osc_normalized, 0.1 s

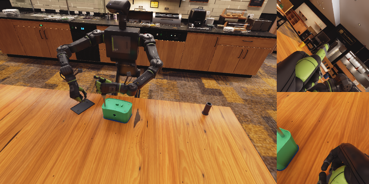R 576 -143 99, -30 47 -83, 95 10 -29, 0, tips 17 38 106, 19 55 107, 6 43 71, -10 41 64, -21 40 58. L 589 -41 277, -46 -88 8, -88 45 -15, 0, tips 65 -96 80, 22 -39 75, 5 -36 73, -11 -34 72, -29 -46 78. Base. Camera 1303 288 748, -80 -8 -59, -13 99 5

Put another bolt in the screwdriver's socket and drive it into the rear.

[0.007, -0.027, -0.026, -0.037, -0.012, -0.222, 0.97, 0.000, 0.000, 0.000, 0.000, 0.000, 0.000, 0.000, 0.000, 0.000, 0.000, 0.000, 0.000, 0.000, 0.000, 0.000, 0.000, 0.000, 0.000, 0.000, 0.000, 0.000, 1.00, 0.000, 0.000, 0.000, 0.000, 0.000, 0.000, 0.000, 0.000, 0.000, 0.000, 0.000, 0.000, 0.000, 0.000, 0.000, 0.000, 0.000, 0.000]
